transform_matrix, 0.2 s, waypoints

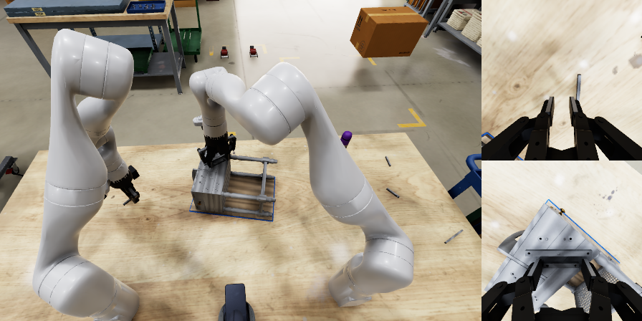R 474 35 153, 0 0 -100, 48 -88 0, 61. L 403 359 54, 0 0 -100, 70 72 0, 24. Camera -84 -5 821, 63 -4 -77, -7 -100 0
right matrix: 0.879 0.477 -0.004 0.474 0.477 -0.879 -0.004 0.035 -0.006 0.001 -1.000 0.153; gripper: 0.061
left matrix: -0.718 0.696 -0.004 0.403 0.696 0.718 0.000 0.359 0.002 -0.003 -1.000 0.054; gripper: 0.024

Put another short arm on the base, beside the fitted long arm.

right matrix: 0.879 0.477 -0.004 0.474 0.477 -0.879 -0.005 0.035 -0.005 0.002 -1.000 0.154
left matrix: -0.723 0.691 -0.002 0.412 0.691 0.723 0.000 0.379 0.002 -0.001 -1.000 0.046; gripper: 0.015
